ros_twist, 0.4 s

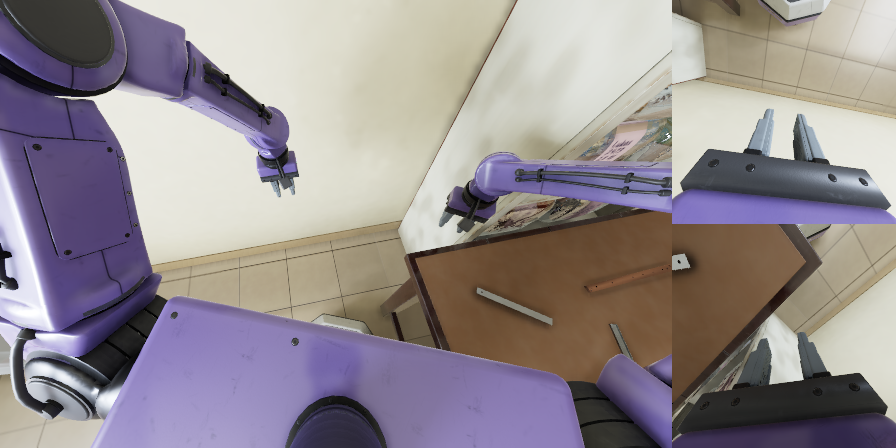R 470 -246 87, 0 0 -100, 19 98 0, 38. L 480 231 109, 0 1 -100, -39 92 1, 30. Base. Camera 114 12 640, 47 9 -88, 19 -98 0

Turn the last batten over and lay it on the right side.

right_twist: {linear: {x: -0.013, y: -0.116, z: -0.005}, angular: {x: 0.00, y: 0.00, z: -0.24}}
right_gripper: {position: 0.038}
left_twist: {linear: {x: 0.000, y: 0.000, z: 0.000}, angular: {x: 0.00, y: 0.00, z: 0.00}}
left_gripper: {position: 0.030}
cmd_vel: {linear: {x: 0.000, y: 0.000}, angular: {z: 0.000}}
